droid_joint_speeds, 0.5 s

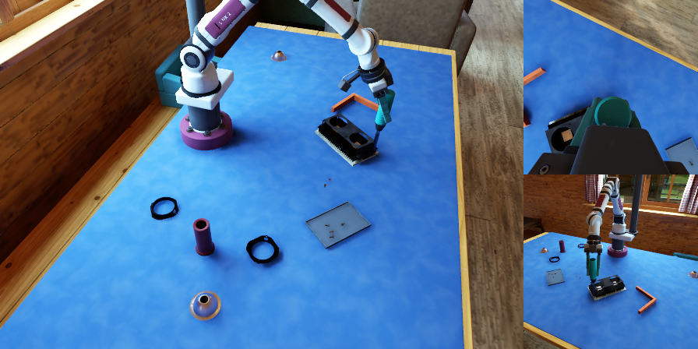R joints -4 36 90 6 36 -39, 542 68 161, 40 16 -90, 38 -93 0, 34. Camera 486 -901 814, -22 67 -71, 95 31 0

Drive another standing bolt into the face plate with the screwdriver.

[0.07, 0.09, -0.18, 0.04, 0.24, -0.16, 1.00]
